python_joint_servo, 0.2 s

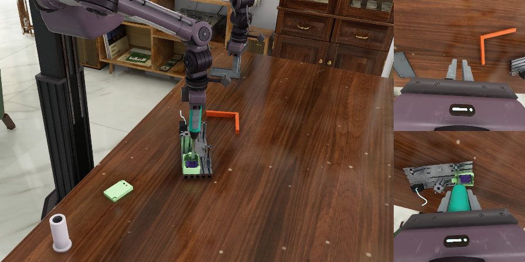R joints 106 29 -127 89 -61 14 -57, 528 -180 191, 0 0 -100, 43 -90 0, 36. L joints 92 49 -109 85 -73 3 -55, 525 301 172, 0 0 -100, -2 -100 0, 12. Torso joints 801. Base. Camera 899 -1228 873, -28 79 -54, 93 35 4
right.servo_j([1.843, 0.514, -2.212, 1.558, -1.063, 0.241, -0.989])
right.gripper.move(0.036)
left.servo_j([1.605, 0.854, -1.901, 1.480, -1.266, 0.045, -0.958])
left.gripper.move(0.012)
torso.move(0.801)
base.move(0.000, 0.000, 0.000)

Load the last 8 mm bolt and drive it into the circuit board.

right.servo_j([1.837, 0.489, -2.208, 1.524, -1.067, 0.255, -0.995])
right.gripper.move(0.026)
